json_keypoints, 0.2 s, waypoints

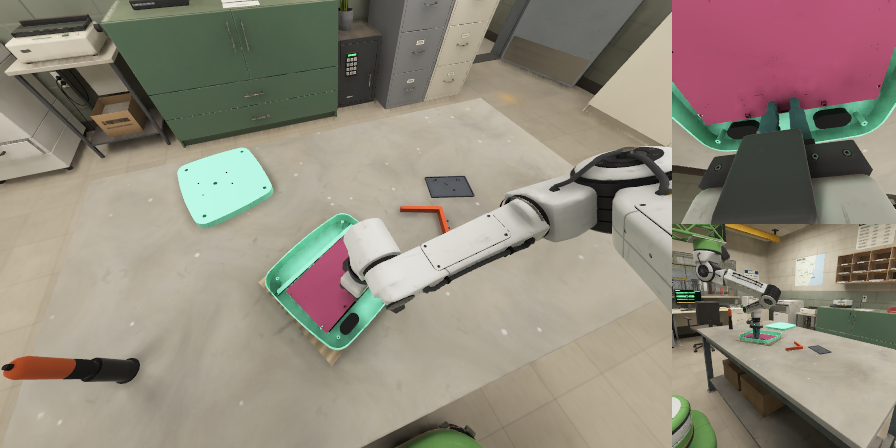R 661 55 801, 0 0 -100, 46 -89 0, 19. Base. Head -20 56. Camera 509 171 1360, 52 -19 -83, -34 -94 0
{"arm": {"points": [660.7, 54.9, 920.5, 651.9, 72.3, 800.6, 669.8, 37.9, 800.5]}, "base": [0.0, 0.0, 0.000], "head": [-0.347, 0.979]}

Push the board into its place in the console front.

{"arm": {"points": [660.4, 55.0, 920.2, 655.5, 65.0, 800.2, 665.4, 45.7, 800.2]}, "base": [0.0, -0.1, 0.000]}
